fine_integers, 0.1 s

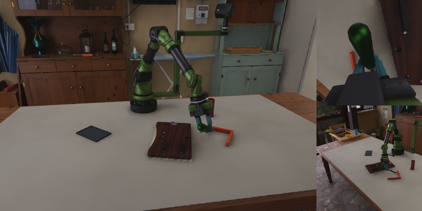R 453 239 69, 17 25 -95, -42 -86 -30, 32. Camera 1257 -93 507, -92 14 -36, 15 99 0
45264,23912,6932,-27747,6499,-1560,3230

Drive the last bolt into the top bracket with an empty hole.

45355,23885,7128,-27676,6346,-1651,38
